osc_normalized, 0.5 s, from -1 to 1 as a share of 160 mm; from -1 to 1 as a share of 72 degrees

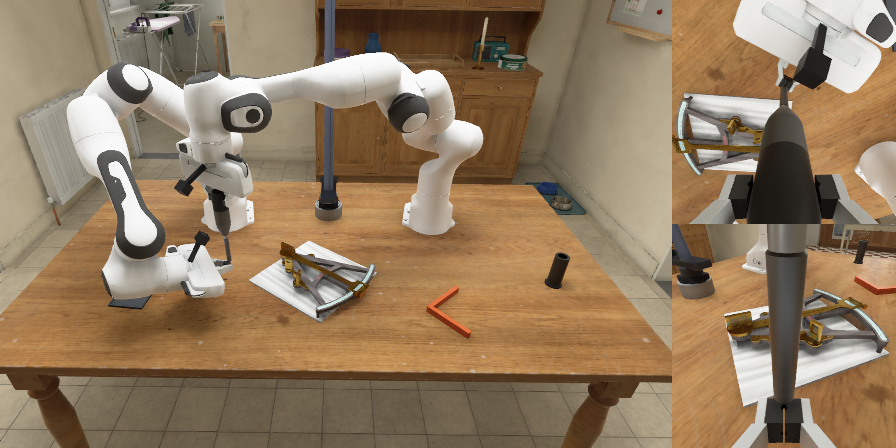R 475 -259 122, -49 85 -17, 86 50 0, 1. L 473 -252 323, 0 0 -100, -55 -84 0, 37. Camera 1387 28 822, -85 0 -53, -1 100 1

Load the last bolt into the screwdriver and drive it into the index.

[0.001, -0.001, -0.006, 0.000, 0.000, 0.000, 0.45, 0.000, 0.000, 0.000, 0.000, 0.000, 0.000, 0.31]
